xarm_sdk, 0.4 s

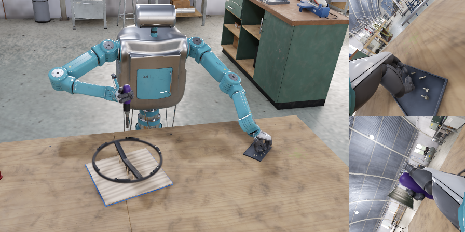R 536 -155 353, 45 80 40, 87 -49 0, 0, tips 66 96 78, 21 30 77, 5 27 64. L 603 476 -1, -1 5 -100, 20 -98 -5, 4, tips 18 -33 106, 18 -61 108, 6 -43 74. Base. Camera 1921 -369 1093, -82 23 -52, 24 97 5
right.set_servo_cartesian([536.2, -155.3, 353.2, -0.5, -66.6, -119.2])
right.set_gripper_position(0)
right.move_thumb(65.5, 95.9, 78.2)
right.move_index(20.8, 29.8, 77.3)
right.move_middle(5.0, 27.4, 63.8)
left.set_servo_cartesian([603.1, 475.7, -0.6, -176.9, -0.1, 11.4])
left.set_gripper_position(34)
left.move_thumb(17.8, -33.1, 106.4)
left.move_index(18.0, -60.7, 107.9)
left.move_middle(6.3, -43.2, 73.9)
base.move(0.0, 0.0, 0.0)

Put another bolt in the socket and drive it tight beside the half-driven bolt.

right.set_servo_cartesian([536.1, -155.1, 353.8, -0.5, -66.9, -119.2])
right.move_thumb(64.2, 95.3, 80.1)
right.move_index(21.7, 30.8, 65.7)
right.move_middle(5.7, 32.8, 57.2)
left.set_servo_cartesian([602.7, 475.2, -2.4, -176.9, -0.1, 11.4])
left.set_gripper_position(0)
left.move_thumb(17.9, -36.3, 104.8)
left.move_index(18.5, -57.5, 106.5)
left.move_middle(6.3, -43.2, 72.4)
base.move(0.0, -0.1, 0.0)
